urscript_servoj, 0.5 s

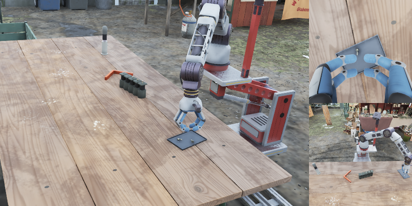R joints -45 55 74 9 43 48, 785 526 810, 2 17 -99, 99 -16 0, 15, tips 18 -15 131, 18 15 131, -18 15 131, -18 -16 131. Torso joints 380. Base. Camera 1531 1578 1544, -43 -79 -44, -89 44 7
servoj([-0.7824, 0.9669, 1.2997, 0.1517, 0.7428, 0.8387])
rq_move(226)
set_thumb([0.018, -0.015, 0.131])
set_index([0.018, 0.015, 0.131])
set_middle([-0.018, 0.015, 0.131])
set_ring([-0.018, -0.016, 0.131])
set_torso([0.380])
set_base([0.000, 0.000, 0.0000])

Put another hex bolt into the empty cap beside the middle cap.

servoj([-0.8393, 1.0912, 1.0713, 0.0584, 0.9090, 1.0036])
rq_move(225)
set_middle([-0.018, 0.016, 0.131])
set_ring([-0.018, -0.015, 0.131])
